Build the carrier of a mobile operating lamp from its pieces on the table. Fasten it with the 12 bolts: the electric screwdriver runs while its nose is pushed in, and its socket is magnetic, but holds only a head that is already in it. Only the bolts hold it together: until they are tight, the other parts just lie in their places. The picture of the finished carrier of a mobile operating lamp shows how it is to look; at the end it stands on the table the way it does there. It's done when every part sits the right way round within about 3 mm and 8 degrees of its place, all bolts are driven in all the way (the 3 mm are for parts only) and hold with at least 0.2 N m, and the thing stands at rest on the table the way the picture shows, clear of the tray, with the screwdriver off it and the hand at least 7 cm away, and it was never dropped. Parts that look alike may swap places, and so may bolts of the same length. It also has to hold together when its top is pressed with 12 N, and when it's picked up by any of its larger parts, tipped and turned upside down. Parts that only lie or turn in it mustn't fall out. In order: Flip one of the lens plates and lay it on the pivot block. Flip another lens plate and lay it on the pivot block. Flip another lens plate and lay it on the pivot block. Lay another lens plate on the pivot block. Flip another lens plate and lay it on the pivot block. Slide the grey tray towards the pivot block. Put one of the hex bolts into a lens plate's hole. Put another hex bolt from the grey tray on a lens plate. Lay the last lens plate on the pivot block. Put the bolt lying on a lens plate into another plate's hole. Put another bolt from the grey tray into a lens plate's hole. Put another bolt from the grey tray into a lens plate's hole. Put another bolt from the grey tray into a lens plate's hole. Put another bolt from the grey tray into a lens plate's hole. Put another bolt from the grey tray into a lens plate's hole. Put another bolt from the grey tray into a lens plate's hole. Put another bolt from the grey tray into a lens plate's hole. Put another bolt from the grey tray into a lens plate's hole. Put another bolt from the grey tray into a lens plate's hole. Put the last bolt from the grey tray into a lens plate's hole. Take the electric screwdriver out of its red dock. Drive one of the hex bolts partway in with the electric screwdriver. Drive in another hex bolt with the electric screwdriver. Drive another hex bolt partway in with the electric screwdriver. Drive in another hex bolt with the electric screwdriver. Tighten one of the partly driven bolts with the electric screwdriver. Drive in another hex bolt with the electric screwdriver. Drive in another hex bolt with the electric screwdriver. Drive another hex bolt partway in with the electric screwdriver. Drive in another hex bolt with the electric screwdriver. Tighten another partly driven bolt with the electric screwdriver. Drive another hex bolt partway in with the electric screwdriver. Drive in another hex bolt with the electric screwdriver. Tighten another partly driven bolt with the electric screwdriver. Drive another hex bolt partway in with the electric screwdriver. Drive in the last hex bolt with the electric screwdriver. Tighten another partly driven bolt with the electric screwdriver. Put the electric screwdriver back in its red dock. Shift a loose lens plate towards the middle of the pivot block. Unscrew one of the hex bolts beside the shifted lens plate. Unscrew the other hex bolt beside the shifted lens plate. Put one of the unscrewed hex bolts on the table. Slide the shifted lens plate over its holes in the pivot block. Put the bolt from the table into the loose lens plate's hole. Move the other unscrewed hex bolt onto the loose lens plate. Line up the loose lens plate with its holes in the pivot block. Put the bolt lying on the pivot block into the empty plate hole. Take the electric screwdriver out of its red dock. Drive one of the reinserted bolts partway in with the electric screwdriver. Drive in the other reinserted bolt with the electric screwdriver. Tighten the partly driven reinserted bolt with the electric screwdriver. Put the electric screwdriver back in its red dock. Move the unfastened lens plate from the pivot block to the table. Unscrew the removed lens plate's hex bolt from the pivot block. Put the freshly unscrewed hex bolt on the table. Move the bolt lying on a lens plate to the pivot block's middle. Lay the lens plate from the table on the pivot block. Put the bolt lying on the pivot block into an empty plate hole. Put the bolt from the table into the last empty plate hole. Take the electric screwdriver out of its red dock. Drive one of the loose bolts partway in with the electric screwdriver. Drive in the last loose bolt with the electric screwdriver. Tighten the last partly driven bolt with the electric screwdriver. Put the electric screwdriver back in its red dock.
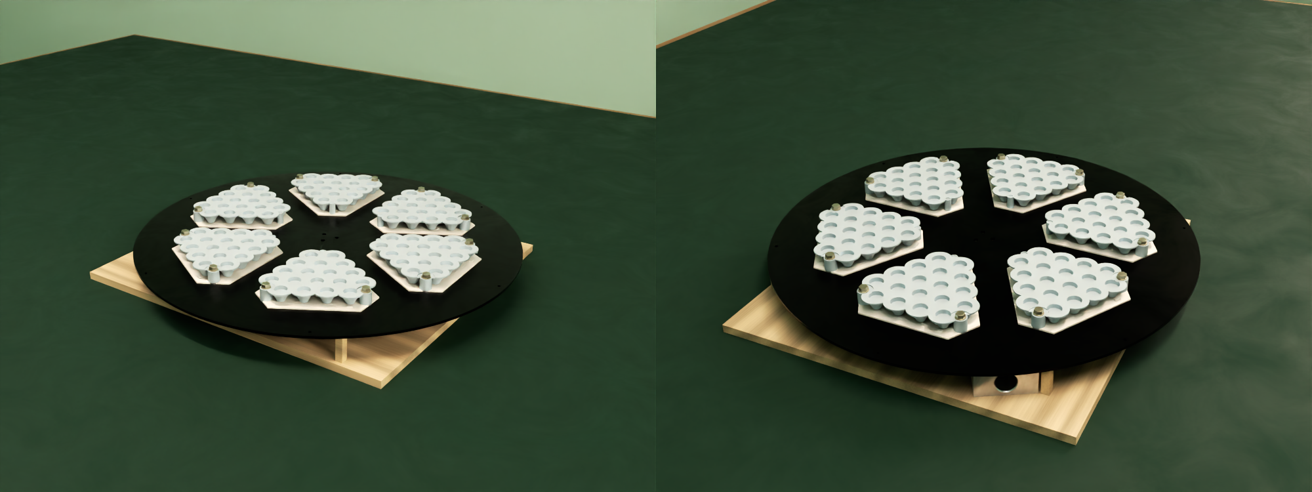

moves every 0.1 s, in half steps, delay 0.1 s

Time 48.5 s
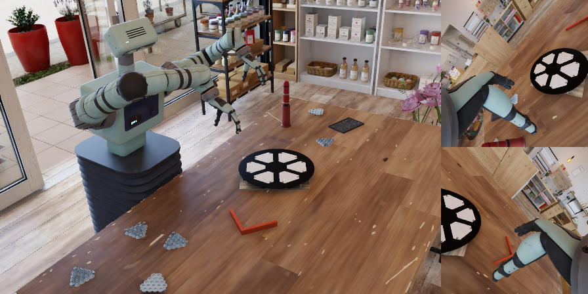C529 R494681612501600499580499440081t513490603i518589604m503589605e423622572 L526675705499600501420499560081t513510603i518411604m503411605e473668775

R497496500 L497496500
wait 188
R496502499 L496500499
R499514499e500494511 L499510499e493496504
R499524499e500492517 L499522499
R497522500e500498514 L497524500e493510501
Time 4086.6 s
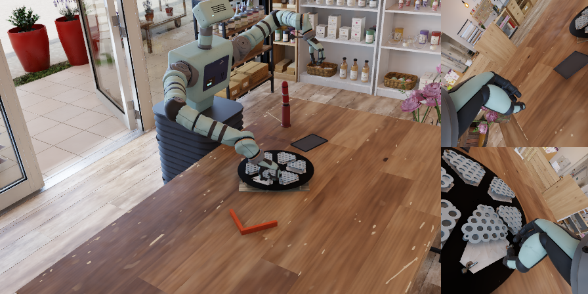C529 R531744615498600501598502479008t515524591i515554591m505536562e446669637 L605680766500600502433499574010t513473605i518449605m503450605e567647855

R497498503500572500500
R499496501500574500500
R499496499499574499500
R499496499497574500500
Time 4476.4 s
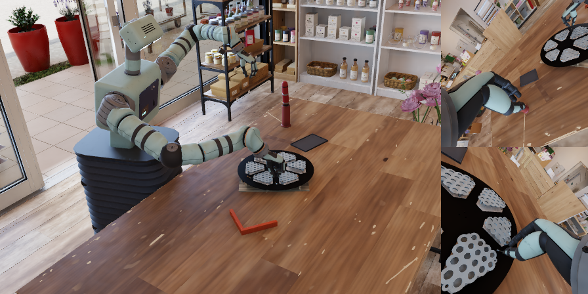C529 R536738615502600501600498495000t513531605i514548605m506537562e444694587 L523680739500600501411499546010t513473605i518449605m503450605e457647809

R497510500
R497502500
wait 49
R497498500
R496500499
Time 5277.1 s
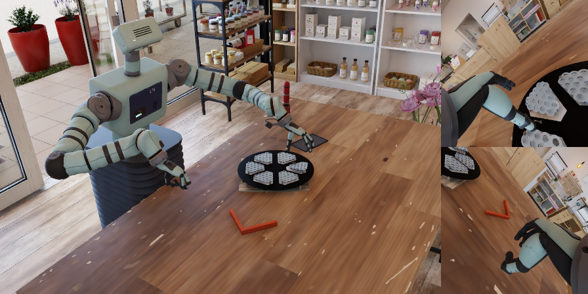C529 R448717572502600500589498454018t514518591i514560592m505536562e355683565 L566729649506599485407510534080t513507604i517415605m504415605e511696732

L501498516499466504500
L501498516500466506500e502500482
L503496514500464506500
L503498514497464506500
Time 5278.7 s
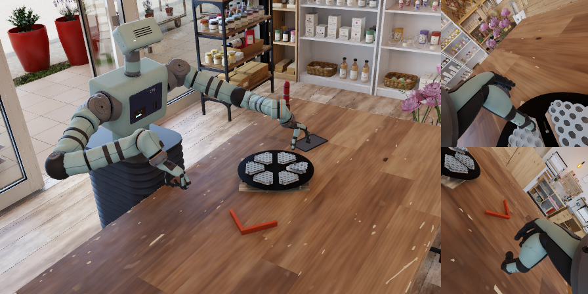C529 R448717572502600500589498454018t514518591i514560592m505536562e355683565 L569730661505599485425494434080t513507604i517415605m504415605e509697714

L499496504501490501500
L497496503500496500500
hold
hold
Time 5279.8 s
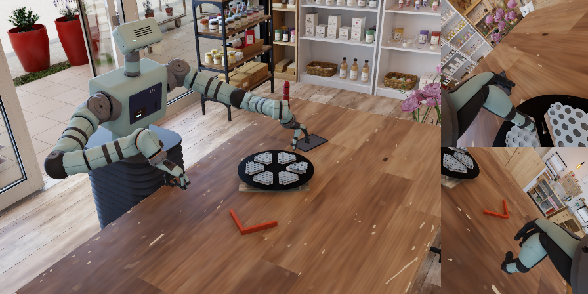C529 R447716568502600499589498454018t514518591i514560592m505536562e353683557 L568730657505599485429493430080t513507604i517415605m504415605e507697704

B516466500
B511478500
hold
hold
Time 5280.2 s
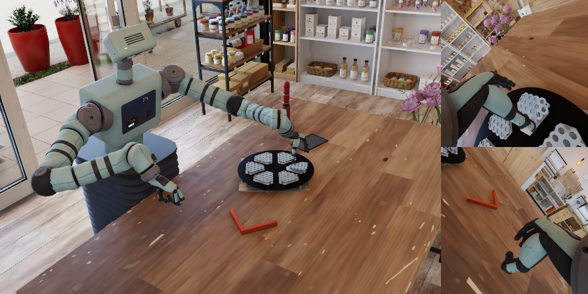C529 R443718550502600501589499454018t514518591i514560592m505536562e351683546 L564730640505599487428494430080t513507604i517415605m504415605e505697694

hold
hold
hold
hold
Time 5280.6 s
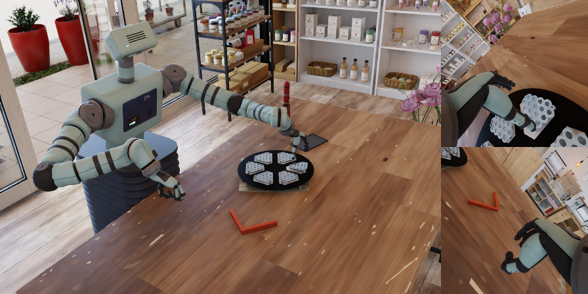C529 R444717554502600499589498454018t514518591i514560592m505536562e351683546 L565730643505599485428493430080t513507604i517415605m504415605e505697693

hold
hold
hold
hold
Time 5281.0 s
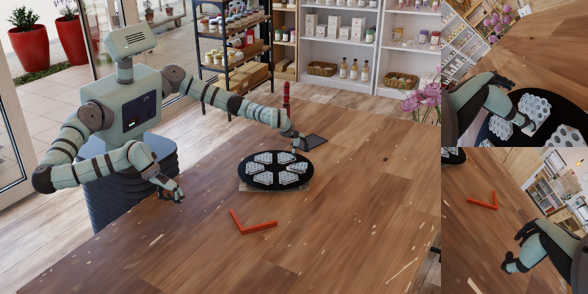C529 R444717553502600500589498454018t514518591i514560592m505536562e351683546 L565730642505599486428493430080t513507604i517415605m504415605e505697693

hold
hold
hold
hold
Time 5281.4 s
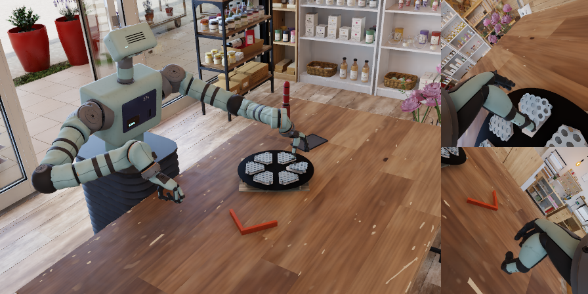C529 R444717553502600500589498454018t514518591i514560592m505536562e351683546 L565730642505599486428494430080t513507604i517415605m504415605e505697693

hold
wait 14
L497500503
L497508500
L497518500
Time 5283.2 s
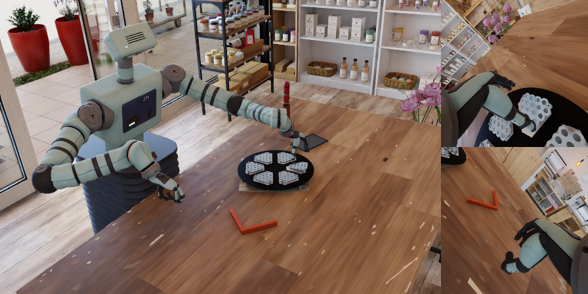C529 R444717553502600500589498454018t514518591i514560592m505536562e351683546 L565731642505599486428494430080t513507604i517415605m504415605e504697693

L497524500
L499522499
L499514499
L499506501
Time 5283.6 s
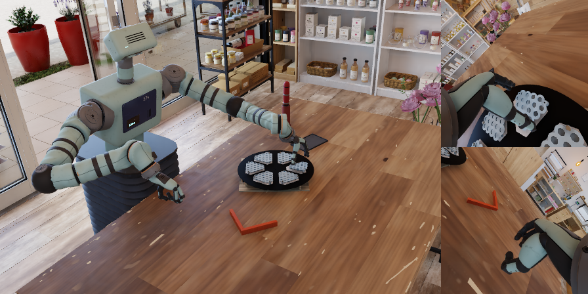C529 R444717553502600500589498454018t514518591i514560592m505536562e351683546 L565737641505599486428493430080t513507604i517415605m504415605e504698692

hold
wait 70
L497498500i500499500m500499501
L496500501
L496502501
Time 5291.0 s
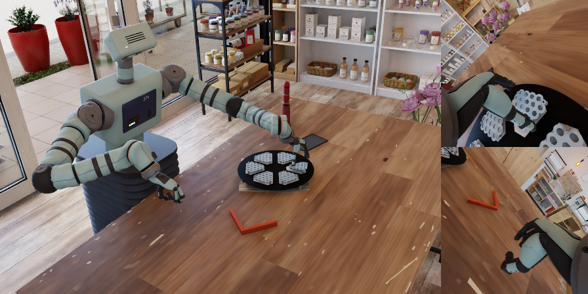C529 R444717553502600500589498454018t514518591i514560592m505536562e351683546 L565737641505599486428494430080t513507604i517415605m504414605e503699692

L497506503
L497506503
L496506501499500499500
L496506501
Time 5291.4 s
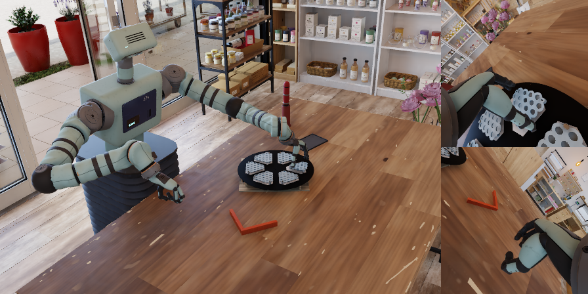C529 R444717553502600500589498454018t514518591i514560592m505536562e351683546 L564739641505599486428494430080t513507604i517415605m504413606e503700693

L497504503
L499502501
L499502501
L499502501
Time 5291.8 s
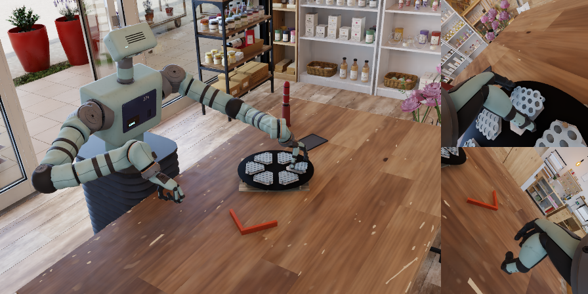C529 R444717553502600500589498454018t514518591i514560592m505536562e351683546 L564741641505599485428494430080t513507604i517415605m504413606e503700692

L499504501
L499502501
L497500503
L497500503
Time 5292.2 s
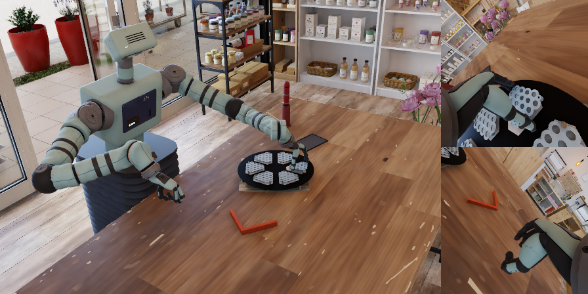C529 R444717553502600500589498454018t514518591i514560592m505536562e351683546 L564742641505599485428494430080t513507604i517415605m504413606e503700692

L500502503
L500502503
L499500501
hold
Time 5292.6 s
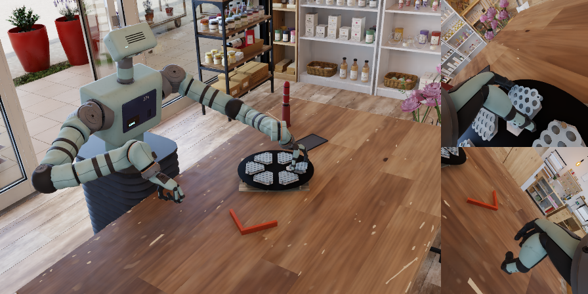C529 R444717553502600500589498454018t514518591i514560592m505536562e351683546 L565743641505599485428494431080t513507604i517415605m504413606e502700692

L497496503
Lm500501499
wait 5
Lt500497500i501500500m500503500
L499498501t500492500i500506500m500509500
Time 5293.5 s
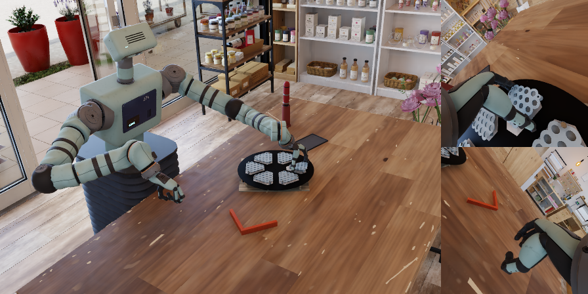C529 R444717553502600500589498454018t514518591i514560592m505536562e351683546 L564743641505599485428494430079t513506604i518415606m504415605e502701692

Lt500488500i500510500m500513501
Lt500489500m500513501
Lt500497501i500497500m500500501
L499498501t500496501i500498501
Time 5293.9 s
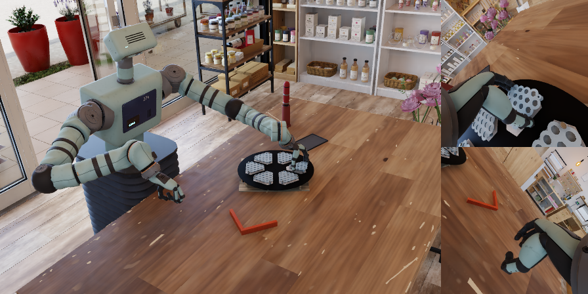C529 R444717553502600500589498454018t514518591i514560592m505536562e351683546 L565743641506599485428494430070t513502604i518419605m503421606e502700692

Lm500499499
Lt499494500i500503500m500503499
hold
hold
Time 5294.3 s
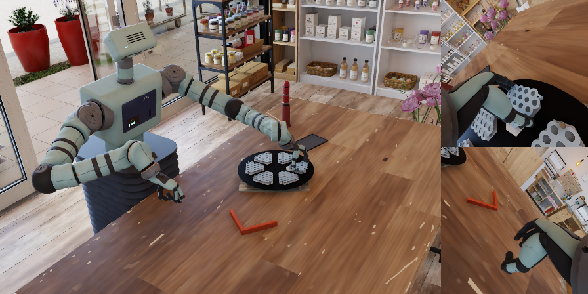C529 R444717553502600500589498454018t514518591i514560592m505536562e351683546 L565743641506599485428494431070t513501604i518418606m503420605e502700692

Lt500495501
hold
hold
hold
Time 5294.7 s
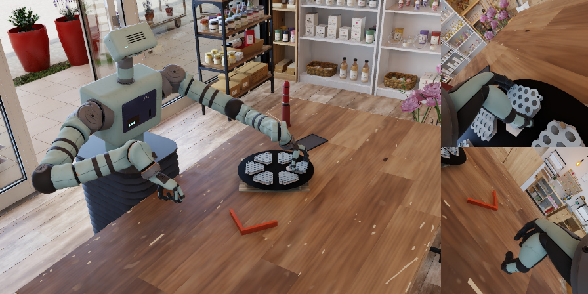C529 R444717553502600500589498454018t514518591i514560592m505536562e351683546 L565743641505599485428494431070t512501605i518418605m503420605e502700692

hold
Li499502501
Lt501495501
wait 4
Lt500494500
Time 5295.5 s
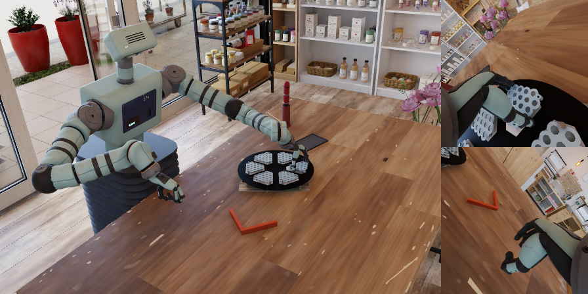C529 R444717553502600500589498454018t514518591i514560592m505536562e351683546 L565743641505599485428494431070t513502605i518417606m503420605e502700692

hold
Lm501503500
hold
Lt499495501
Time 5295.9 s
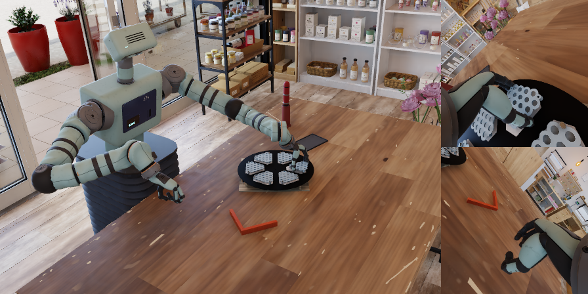C529 R444717553502600500589498454018t514518591i514560592m505536562e351683546 L565743641505599485428494431070t513501604i518417606m503420605e502700692

hold
hold
hold
hold
hold
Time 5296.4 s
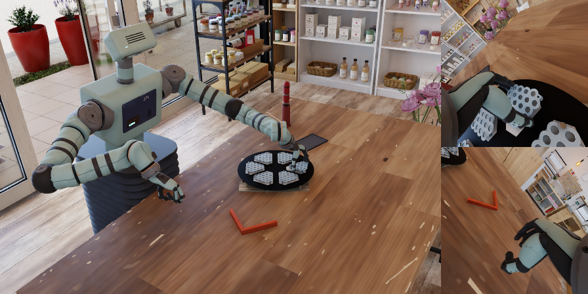C529 R444717553502600500589498454018t514518591i514560592m505536562e351683546 L565743641505599485428494430070t512501605i518417606m503420605e502700692

Lt500495500
hold
hold
Lt501495501
hold
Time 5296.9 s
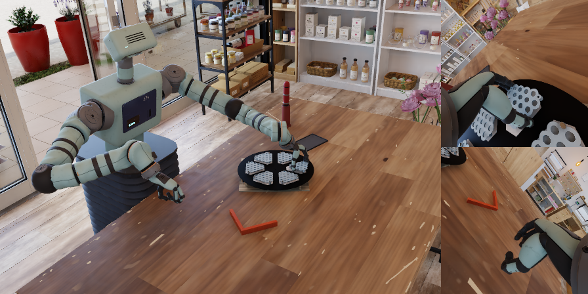C529 R444717553502600500589498454018t514518591i514560592m505536562e351683546 L565743641505599485428494430070t513501604i518417606m503420605e502700692

hold
Li500502500
hold
hold
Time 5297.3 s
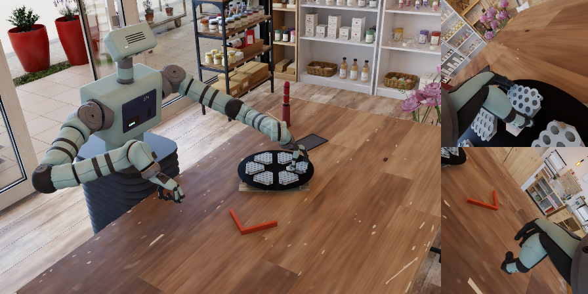C529 R444717553502600500589498454018t514518591i514560592m505536562e351683546 L565743641505599485428494431070t513501605i518418606m504420605e502700692

Lt499495500
hold
hold
Lt500495501
hold
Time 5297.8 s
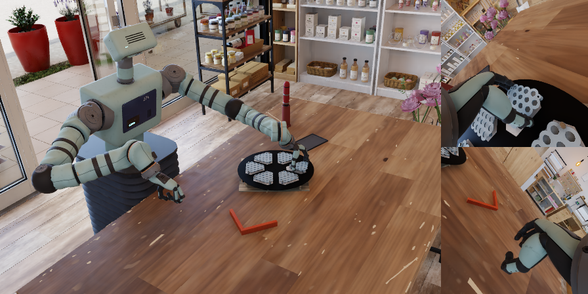C529 R444717553502600500589498454018t514518591i514560592m505536562e351683546 L565743641505599485428494430070t513501604i518418606m504420605e502700692

hold
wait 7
Lt501495500
hold
hold
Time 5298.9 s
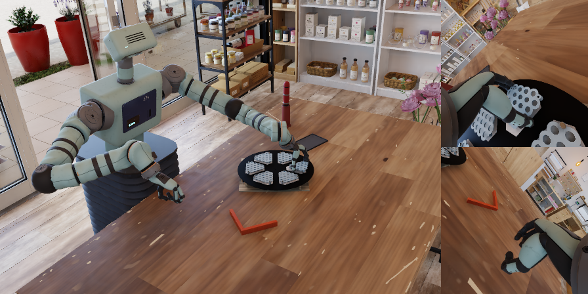C529 R444717553502600500589498454018t514518591i514560592m505536562e351683546 L565743641505599485428494431070t513501605i518418606m504420605e502700692

Lt500495501
hold
hold
hold
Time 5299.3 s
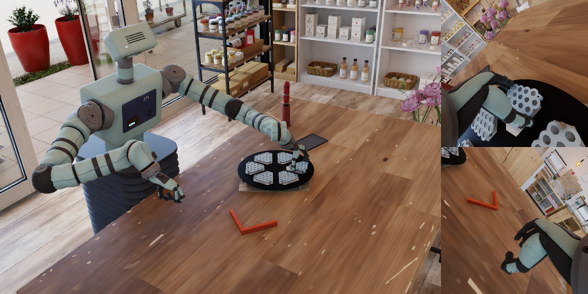C529 R444717553502600500589498454018t514518591i514560592m505536562e351683546 L565743641505599485428494431070t513501605i518418606m504420605e502700692

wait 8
Lm500502500
L499494501t500496500
hold
L497494503
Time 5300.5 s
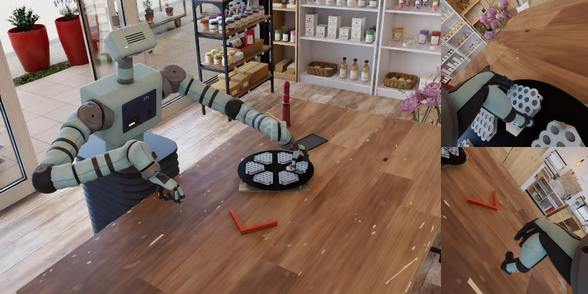C529 R444717553502600500589498454018t514518591i514560592m505536562e351683546 L565743641505599485428494430070t513501605i518418606m503420605e502700692

L497492503
L497490503
L497490503
L497490503
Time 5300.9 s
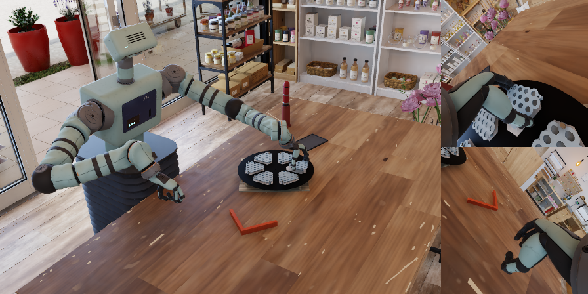C529 R444717553502600500589498454018t514518591i514560592m505536562e351683546 L565742641506599485428494430070t513501604i518418606m503420605e503700692

hold
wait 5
L497496503
L499494504
L499488504501500501500
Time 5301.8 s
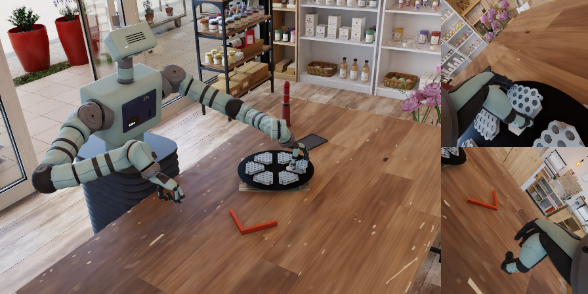C529 R444717553502600500589498454018t514518591i514560592m505536562e351683546 L564741641505599485428494430070t513501604i518418606m503420605e503700692

L497482503503500500500t499496500
L496478501504500501500
L496474501508500503500t499496501
L499474501508500503500
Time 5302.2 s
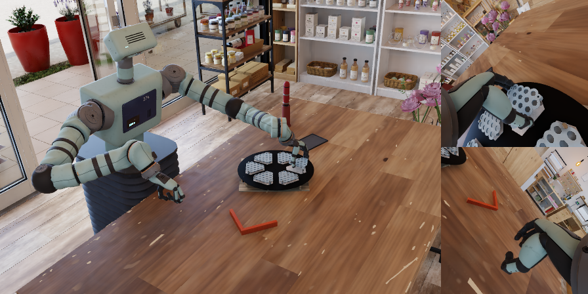C529 R444717553502600500589498454018t514518591i514560592m505536562e351683546 L564738641504599488428495430070t513501604i518418606m503420605e503698690

L499480501506500503500
L497488500i500501500
L497492503501500499500
Lt501496500
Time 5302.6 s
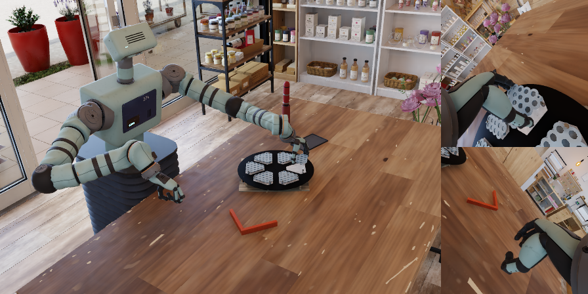C529 R444717553502600500589498454018t514518591i514560592m505536562e351683546 L564734641503600492428496430070t512501605i518417605m503420605e503697688

hold
hold
Li499502501
hold
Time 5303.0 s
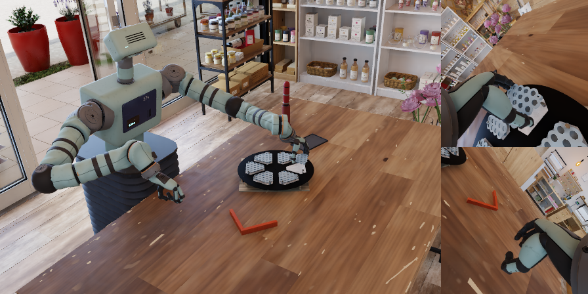C529 R444717553502600500589498454018t514518591i514560592m505536562e351683546 L564734641503600492428497430070t513501604i518417605m503420605e503697688

Lt499497501
hold
hold
Lt500496500
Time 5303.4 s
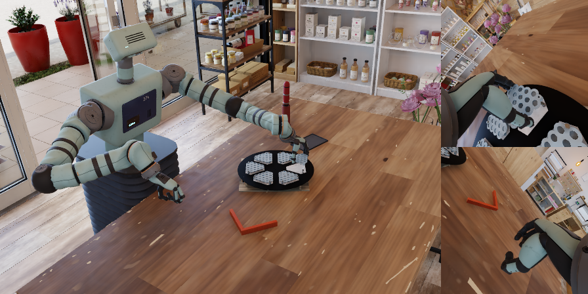C529 R444717553502600500589498454018t514518591i514560592m505536562e351683546 L564734641503600492428497430070t513502605i518417606m503420605e503697688

hold
hold
hold
Lt500496501
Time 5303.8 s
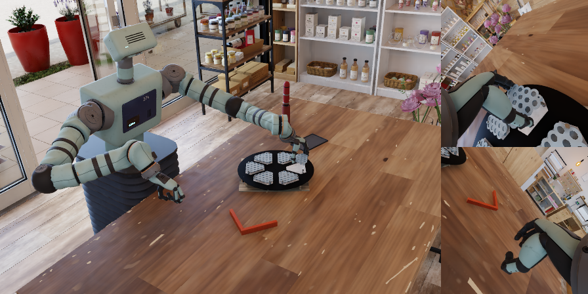C529 R444717553502600500589498454018t514518591i514560592m505536562e351683546 L564734641503600492428497430070t513501604i518417606m503420605e503697688

hold
hold
hold
hold
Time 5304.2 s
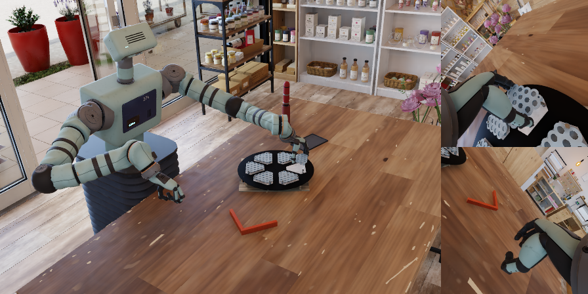C529 R444717553502600500589498454018t514518591i514560592m505536562e351683546 L564734641503600492428497430070t513501605i518417606m503420605e503697688

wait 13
Lt501496500
hold
hold
hold
Lt499496501
